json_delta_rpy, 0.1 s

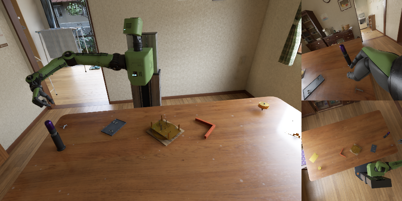R 451 -500 952, -2 78 -62, 100 2 0, 6, tips 15 31 124, 15 62 125, 7 43 74, -10 41 66. Base. Camera 1173 305 1440, -84 -18 -51, -17 98 -6

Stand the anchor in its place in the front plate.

{"arm": {"position": {"x": 0.3, "y": -0.2, "z": -13.4}}}
